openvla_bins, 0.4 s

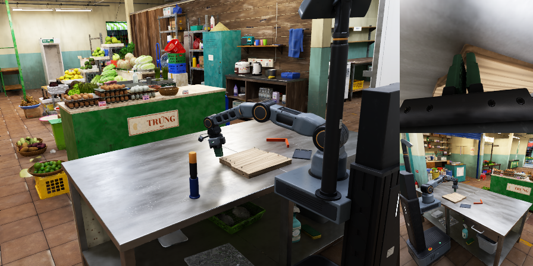R 107 117 1752, 22 95 21, 38 -28 88, 6. Base. Camera 1415, -4 -96 -28

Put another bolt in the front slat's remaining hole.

126 128 129 128 128 128 0 128 128 128
